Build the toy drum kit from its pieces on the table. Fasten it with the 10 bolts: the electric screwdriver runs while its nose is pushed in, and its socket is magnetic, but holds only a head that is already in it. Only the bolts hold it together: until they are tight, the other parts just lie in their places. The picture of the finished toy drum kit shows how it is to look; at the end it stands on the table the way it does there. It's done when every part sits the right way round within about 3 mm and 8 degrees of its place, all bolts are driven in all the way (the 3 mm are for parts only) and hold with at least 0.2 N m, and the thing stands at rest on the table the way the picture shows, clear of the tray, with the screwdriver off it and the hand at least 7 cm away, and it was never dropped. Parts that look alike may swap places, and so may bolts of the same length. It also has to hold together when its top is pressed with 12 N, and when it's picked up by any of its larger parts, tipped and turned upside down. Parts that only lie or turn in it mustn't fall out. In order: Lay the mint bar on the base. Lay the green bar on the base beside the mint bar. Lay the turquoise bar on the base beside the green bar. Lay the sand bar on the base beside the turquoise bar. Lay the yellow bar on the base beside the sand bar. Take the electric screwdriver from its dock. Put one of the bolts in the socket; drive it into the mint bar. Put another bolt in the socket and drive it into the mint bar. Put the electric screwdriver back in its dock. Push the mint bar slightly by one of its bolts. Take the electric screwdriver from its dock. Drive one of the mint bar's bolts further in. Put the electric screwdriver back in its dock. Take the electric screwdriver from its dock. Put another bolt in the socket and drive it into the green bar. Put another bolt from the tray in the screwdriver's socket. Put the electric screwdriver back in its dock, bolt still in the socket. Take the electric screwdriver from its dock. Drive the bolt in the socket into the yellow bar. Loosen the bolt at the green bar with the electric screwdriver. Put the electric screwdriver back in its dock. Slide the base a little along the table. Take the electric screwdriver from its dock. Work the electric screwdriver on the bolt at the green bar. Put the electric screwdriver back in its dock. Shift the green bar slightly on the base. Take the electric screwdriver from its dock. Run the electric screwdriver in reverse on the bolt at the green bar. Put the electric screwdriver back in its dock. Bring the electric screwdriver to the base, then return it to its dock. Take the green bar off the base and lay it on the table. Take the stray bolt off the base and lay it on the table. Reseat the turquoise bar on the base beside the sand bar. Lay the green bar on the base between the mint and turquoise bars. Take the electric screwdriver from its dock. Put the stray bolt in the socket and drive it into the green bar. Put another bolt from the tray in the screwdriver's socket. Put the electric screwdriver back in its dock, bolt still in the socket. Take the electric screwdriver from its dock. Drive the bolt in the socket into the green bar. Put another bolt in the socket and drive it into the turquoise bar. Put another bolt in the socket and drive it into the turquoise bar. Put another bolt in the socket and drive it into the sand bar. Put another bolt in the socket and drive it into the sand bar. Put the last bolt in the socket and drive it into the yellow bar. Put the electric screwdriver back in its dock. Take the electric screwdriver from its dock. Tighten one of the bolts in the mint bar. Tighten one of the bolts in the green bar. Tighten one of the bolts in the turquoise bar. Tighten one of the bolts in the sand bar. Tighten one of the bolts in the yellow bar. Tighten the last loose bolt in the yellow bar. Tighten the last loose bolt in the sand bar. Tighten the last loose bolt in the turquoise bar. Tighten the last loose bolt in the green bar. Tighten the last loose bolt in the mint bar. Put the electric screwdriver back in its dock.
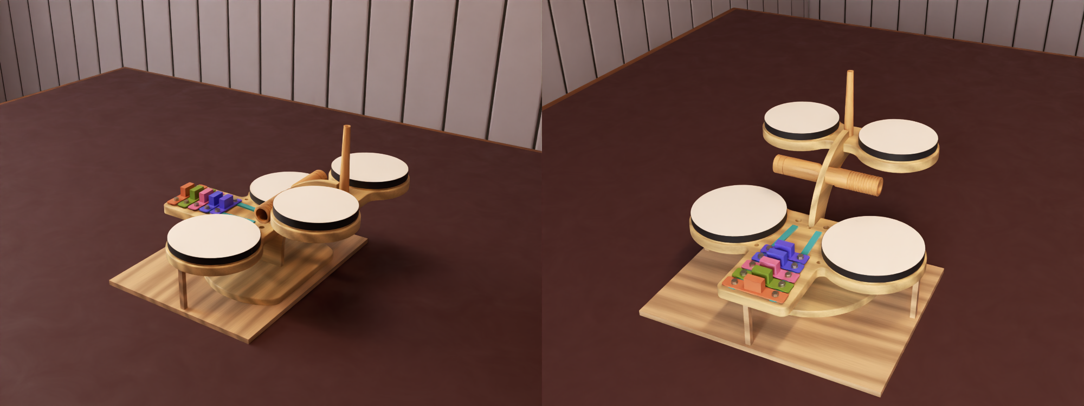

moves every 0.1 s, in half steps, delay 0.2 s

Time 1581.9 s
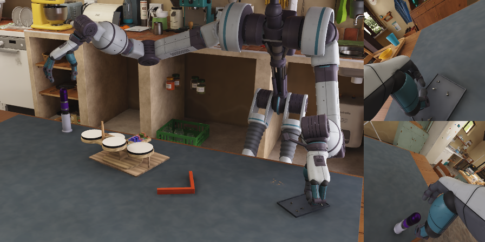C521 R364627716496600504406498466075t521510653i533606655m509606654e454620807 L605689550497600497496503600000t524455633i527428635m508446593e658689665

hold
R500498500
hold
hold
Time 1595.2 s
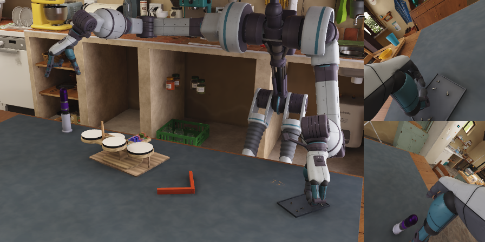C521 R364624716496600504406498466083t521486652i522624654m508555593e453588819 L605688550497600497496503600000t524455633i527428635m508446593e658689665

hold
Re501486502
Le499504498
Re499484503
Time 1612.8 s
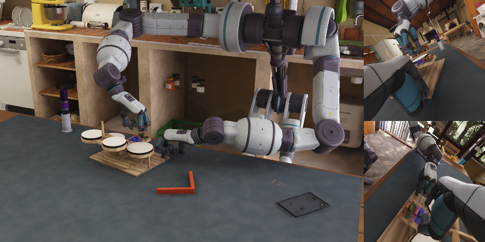C521 R451668653500600500585500448013t524535633i526582636m508555593e438576767 L481691642456588517588546488000t529446600i526441653m508446593e639666633

hold
hold
L503504501
hold
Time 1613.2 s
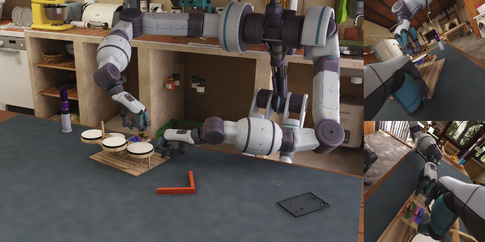C521 R451668653500600500585500448013t524535633i526582636m508555593e438576767 L481691642456588517588546488000t529446600i526441653m508446593e639666633

L500506500
L498508501
hold
L500510500
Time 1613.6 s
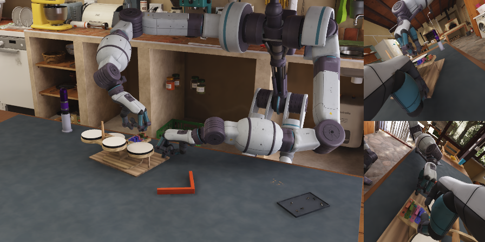C521 R451668653500600500585500448013t524535633i526582636m508555593e438576767 L481691642456588517588546488000t529446600i526441653m508446593e640666633

L498510501
hold
hold
hold
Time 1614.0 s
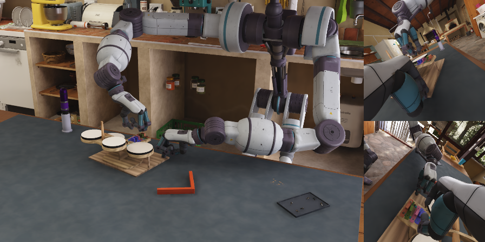C521 R451668653500600500585500448013t524535633i526582636m508555593e438576767 L482691642456588517588546488000t529446600i526441654m508446593e640666633

hold
hold
hold
hold
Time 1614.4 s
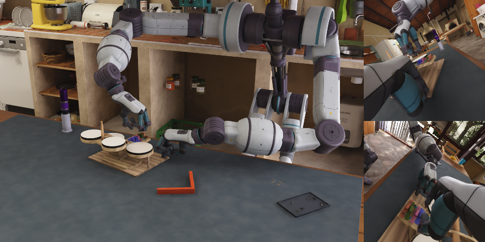C521 R451668653500600500585500448013t524535633i526582636m508555593e438576767 L481691642456588517588546488000t529446600i526440654m508446593e640666633

hold
hold
hold
hold
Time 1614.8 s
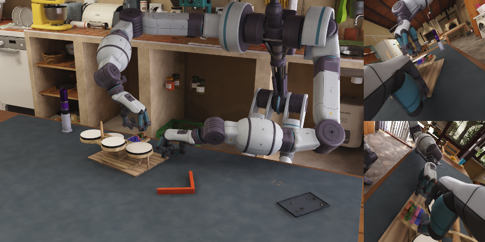C521 R451668653500600500585500448013t524535633i526582636m508555593e438576767 L481691642456588517588546488000t529446600i526441654m508446593e640666633

hold
hold
hold
hold
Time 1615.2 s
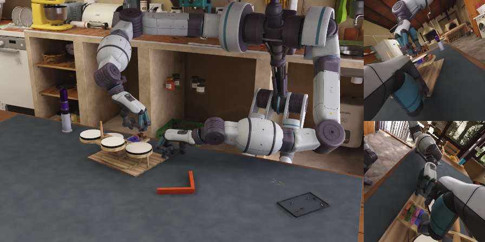C521 R451668653500600500585500448013t524535633i526582636m508555593e438576767 L481691642456588517588547488000t529446600i526441654m508446593e640666633

hold
hold
hold
hold
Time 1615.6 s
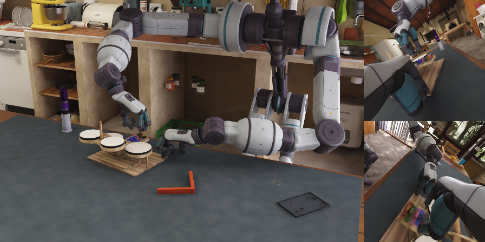C521 R451668653500600500585500448013t524535633i526582636m508555593e438576767 L481691642456588517588546488000t529446600i526440654m508446593e640666633

hold
hold
hold
hold
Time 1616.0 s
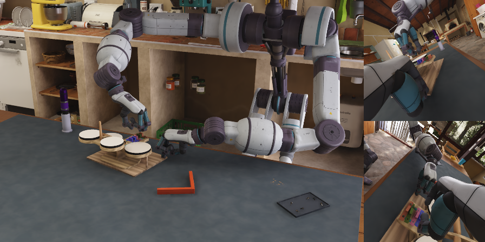C521 R451668653500600500585500448013t524535633i526582636m508555593e438576767 L481691642456588517588546488000t529446600i526440654m508446593e640666633

hold
hold
hold
hold
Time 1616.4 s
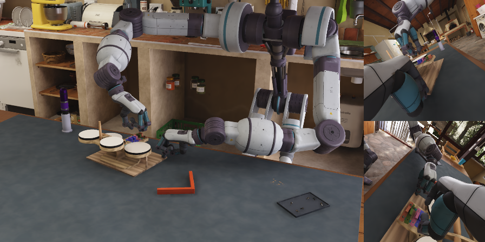C521 R451668653500600500585500448013t524535633i526582636m508555593e438576767 L481691642456588517588546488000t529446600i526440654m508446593e640666633

hold
hold
hold
hold
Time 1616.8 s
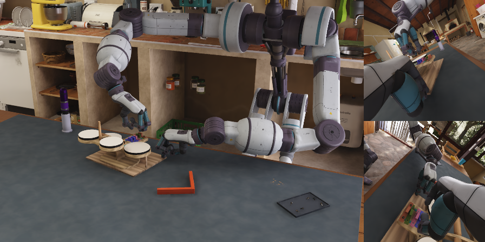C521 R451668653500600500585500448013t524535633i526582636m508555593e438576767 L481691642456588517588546488000t529446600i526440654m508446593e640666633

hold
hold
hold
hold
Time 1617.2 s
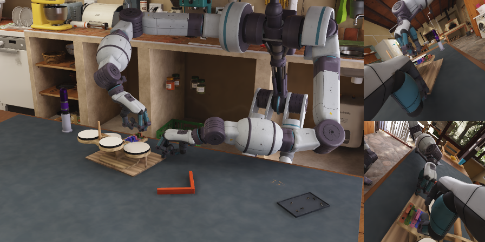C521 R451668653500600500585500448013t524535633i526582636m508555593e438576767 L481691642456588517588546488000t529446600i526440654m508446593e640666633

hold
hold
hold
hold
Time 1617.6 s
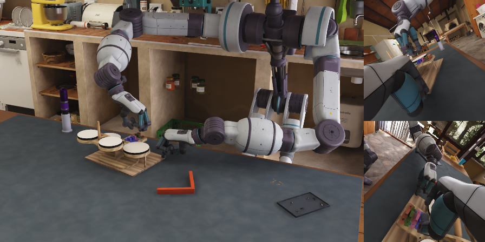C521 R451668653500600500585500448013t524535633i526582636m508555593e438576767 L481691642456588517588546488000t529446600i526440654m508446593e640666633

hold
hold
hold
hold
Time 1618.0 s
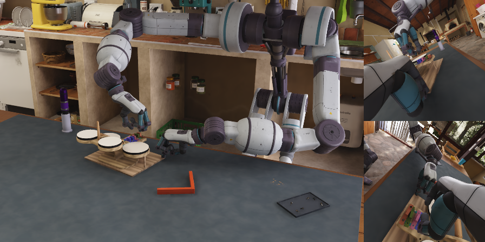C521 R451668653500600500585500448013t524535633i526582636m508555593e438576767 L481691642456588517588546488000t529446600i526440654m508446593e640666633

hold
hold
hold
hold
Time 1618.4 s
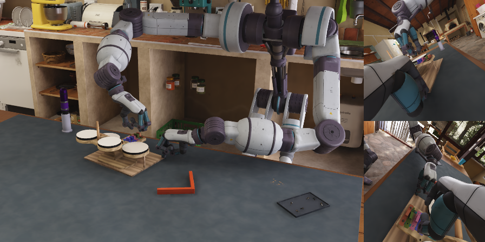C521 R451668653500600500585500448013t524535633i526582636m508555593e438576767 L481691642456588517588546488000t529446600i526441654m508446593e640666633

hold
L499510498
L499512498
L501514497
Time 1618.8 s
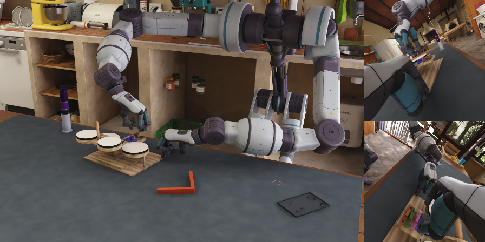C521 R451668653500600500585500448013t524535633i526582636m508555593e438576767 L481691642456588517588546488000t529446600i526441654m508446593e640666633

hold
L500516500
L500518500
L501518497i500501500
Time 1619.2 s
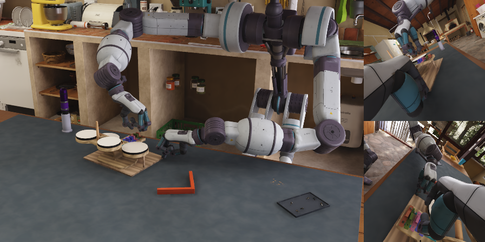C521 R451668653500600500585500448013t524535633i526582636m508555593e438576767 L482691642456588517588546488000t529446600i526440654m508446593e640666633

L501520497
Li500502499
hold
hold
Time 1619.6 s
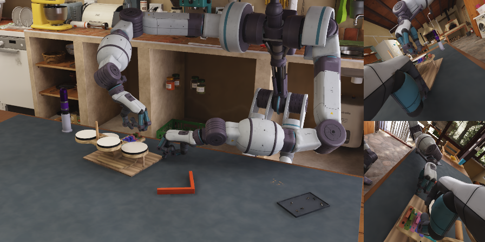C521 R452668653500600500585500448013t524535633i526582636m508555593e438576767 L483691641455588517587547488000t529446600i525439654m508446593e641666633

Li500501500
hold
Li500502499
Li500499500
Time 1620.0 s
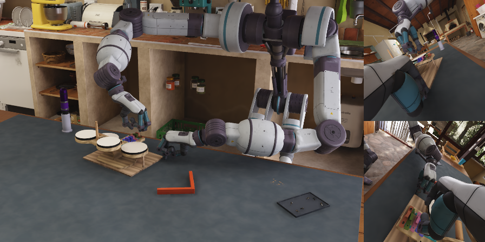C521 R451668653500600500585500448013t524535633i526582636m508555593e438576767 L482692641456588517588546488000t529446600i526441653m508446593e641666633

Li500499500
Li500498501
Li499497501
Li500498501
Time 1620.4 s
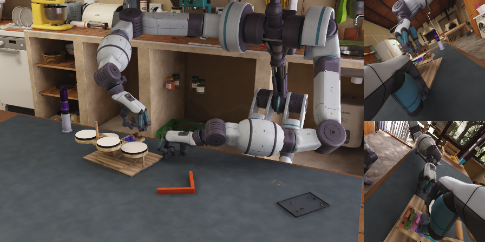C521 R451668653500600500585500448013t524535633i526582636m508555593e438576767 L482692641456588517588546488000t529446600i526441653m508446593e641666633

Li500500499
Li500500499
Li500502499
Li500501500
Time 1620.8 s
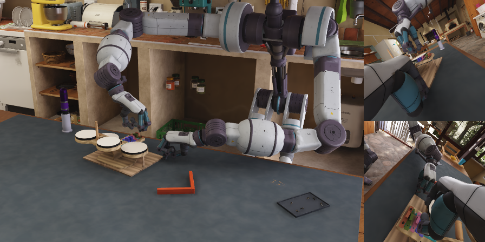C521 R451668653500600500585500448013t524535633i526582636m508555593e438576767 L482692641456588517588546488000t529446600i526440653m508446593e641666633

Li499495502
Li499497501
Li500501499
Li500499500
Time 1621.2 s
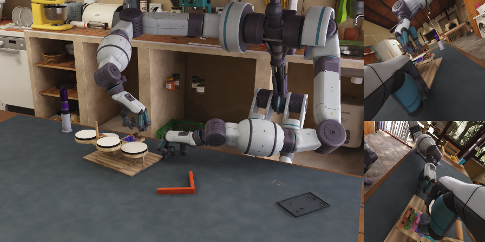C521 R451668653500600500585500448013t524535633i526582636m508555593e438576767 L483692641456588517588546488000t529446600i526439654m508446593e641666633

Li500498500
Li500503499
Li499498501
Li501507498
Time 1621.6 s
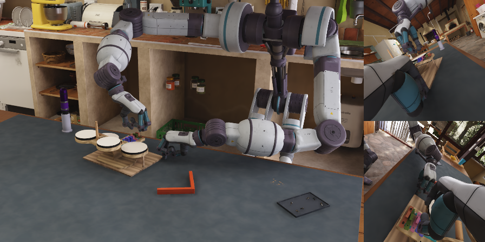C521 R451668653500600500585500448013t524535633i526582636m508555593e438576767 L482692641456588517588546488000t529446600i526439653m508446593e641666633

Li500502499
R496502500 Li501505498
R493504504 Li501506498
R489506512 Li502510496
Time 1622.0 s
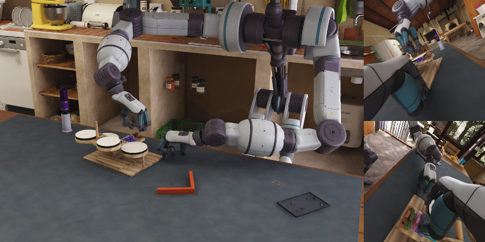C521 R451668653500600500585500448013t524535633i526582636m508555593e438576767 L482692641456588517588547488000t529446600i526440653m508446593e641666633

R484506519 Li501508497
R481508523 Li502510496
R483510525 Li502510496
R484512524 Li502511495
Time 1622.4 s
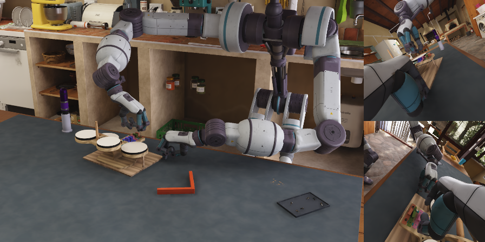C521 R448669657500600500585500448013t524535633i526582636m508555593e438577770 L482692641455588517588547488000t529446600i526442653m508446593e641666633

R484512524 Li502512494
R487512520 Li502513494
R489514516
R494516509e500494500 Li501513494
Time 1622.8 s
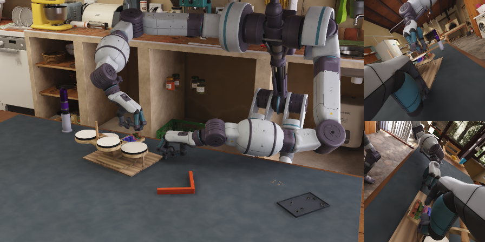C521 R446671661500600500585500448013t524535633i526582636m508555593e439578774 L482692641455588517588547488000t529446600i527443652m508446593e641666633

R498518504 Li501513494e500502493
R501514497e499492491
R499512498 Li501513493
R497502495 Li501513493
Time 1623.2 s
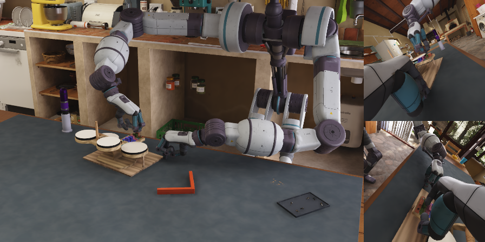C521 R445675663500600500585500448013t524535633i526582636m508555593e439577774 L482692641455588517587547488000t529446600i528445652m508446593e641666632

Li501513494
Li501511495
hold
hold
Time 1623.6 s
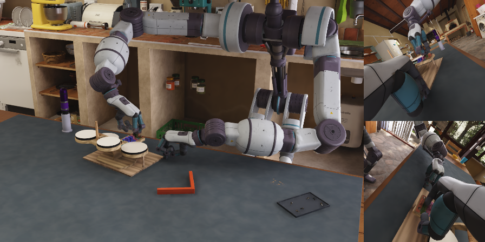C521 R445675663500600500585500448012t524535633i526581635m508555593e439577773 L482692641455588517588547488000t529446600i528446652m508446593e641666632

Li501510495
Li501509495
hold
Li501508496
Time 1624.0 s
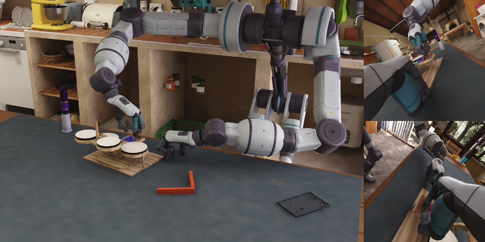C521 R445675663500600500585500448012t524535633i526581635m508555593e439577773 L482692642455588517588547488000t529446600i527446651m508446593e641666632

R499504498
hold
Li502509496
hold
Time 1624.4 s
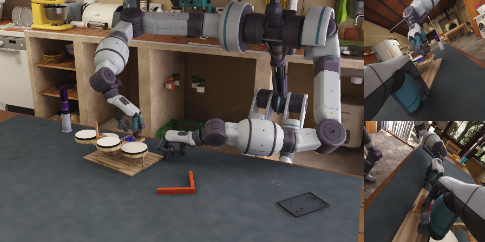C521 R445675663500600500585500448012t524535633i526581635m508555593e439577773 L482692642455588517588547488000t529446600i527446651m508446593e641666632

hold
Ri500501500 Li499509496
Li499509495
Li498507496
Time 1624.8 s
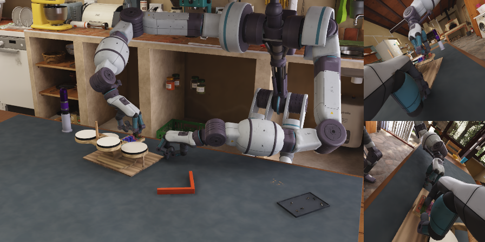C521 R445675663500600500585500448012t524535633i526581635m508555593e439577773 L482692641455588517588547488000t529446600i530448651m508446593e641665632

Li500508496
R499502498
R501498497 Li501507497
R506498494 Li501506497
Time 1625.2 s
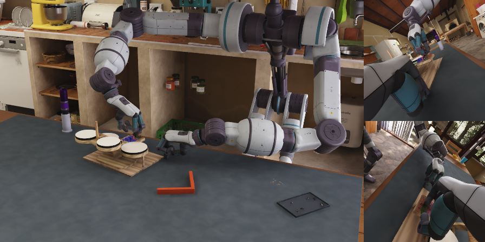C521 R445675663500600500585500448013t524535633i526582635m508555593e439577773 L482692642456588517588547488000t529446600i527448651m508446593e641666632

R511498491
R516500488 Li500505497
R518500487 Li500504498
R514502489
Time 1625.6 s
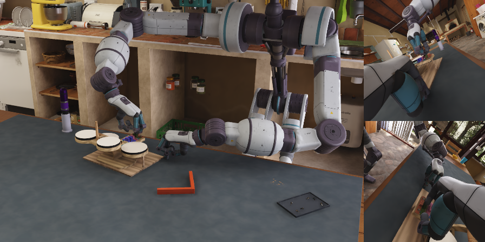C521 R446675662500600500585500448013t524535633i526582635m508555593e439576772 L482692642456588517588547488000t529446600i527448651m508446593e641666632

R508504490
R503506493 Li499504498
R501508497 Li499503498
R499508498
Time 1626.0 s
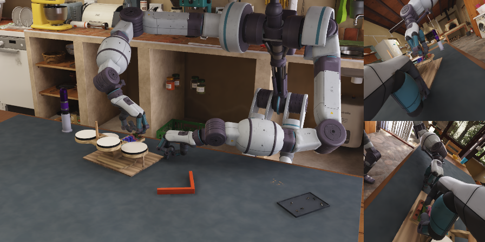C521 R449675660500600500585500448013t524535633i526582635m508555593e438576770 L482692642456588517588547488000t529446600i527447651m508446593e641666632

R499508498
R500508496
hold
hold
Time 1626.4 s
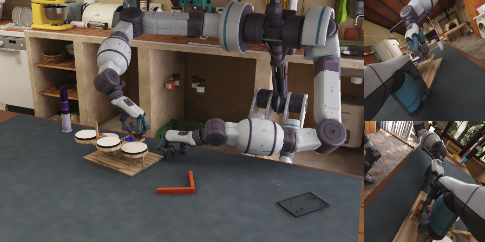C521 R449676660500600500585500448013t524535633i526582635m508555593e438576770 L482692642456588517588546488000t529446600i527447651m508446593e641666632

Li500504498
Li500505498
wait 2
Li500505498
hold
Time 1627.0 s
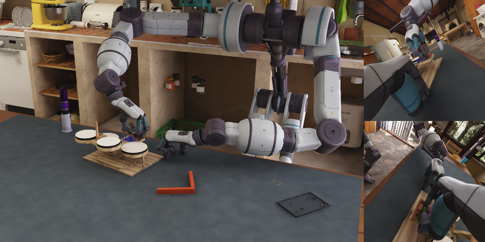C521 R449676659500600500585500448013t524535633i526582635m508555593e438576770 L482692642456588517588546488000t529446600i527447651m508446593e641666632

R497502499
Li499503498
Li499503498
Li498501499
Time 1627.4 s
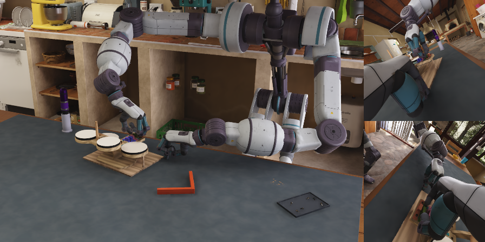C521 R449676660500600500585500448013t524535633i526582635m508555593e438576770 L482692642456588517588546488000t529446600i527447651m508446593e641666632

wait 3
R499502498
hold
Li499502499
hold
Li499503498
hold
hold
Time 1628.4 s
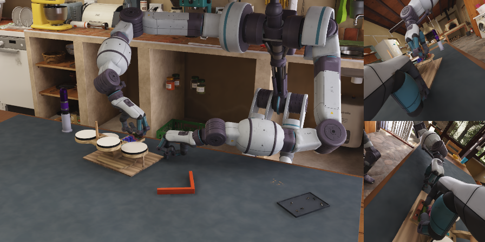C521 R449676660500600500585500448013t524535633i526582635m508555593e438576770 L482692642456588517588546488000t530446600i527446651m508446593e641666632

hold
hold
Li500504498
Li500505498
hold
Li501506497
Li501507497
Li501508496
hold
Li502508496
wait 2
Li502508496
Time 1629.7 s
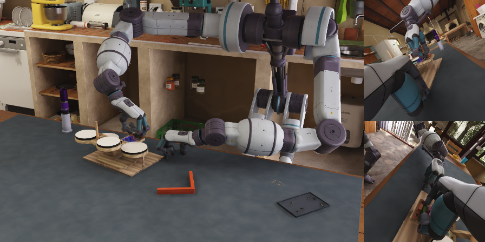C521 R449676660500600500585500448013t524535633i526582635m508555593e438576770 L482692642456588517588547488000t530446600i527448650m508446593e641666632

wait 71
L501514497
L502510499
L502506499
L502498499i502509496
L503490498
L504480500
L506470499i499497502
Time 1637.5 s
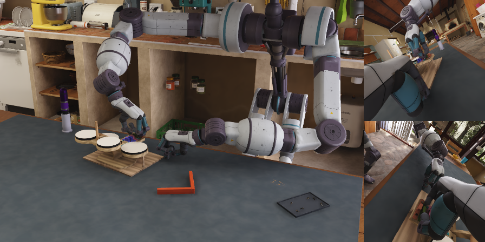C521 R449677659500600500585500448013t524535633i526582635m508555593e438576770 L483691642456588517588546488000t529446600i528451649m508446593e641665632

L511466498i498492504
L512468497i499493503
L509476499i499497501
L504488500i500498501
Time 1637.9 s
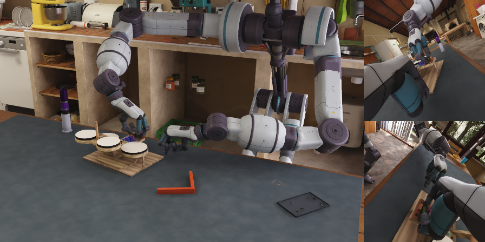C521 R449676659500600500585500448013t524535633i526582635m508555593e438576770 L484685641456588517588546488000t529446600i526442653m508446593e643664630

L501496502
hold
hold
hold
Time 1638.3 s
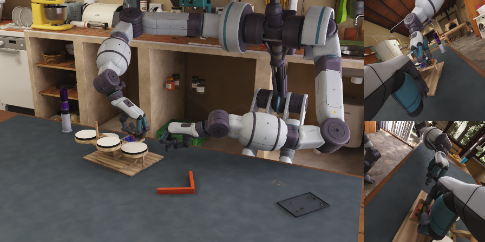C521 R449676659500600500585500448013t524535633i526582635m508555593e438576770 L485683641456588517588546488000t530446600i526440654m508446593e643663630

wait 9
R498500501
hold
R497500502
R497500502
R497500502
hold
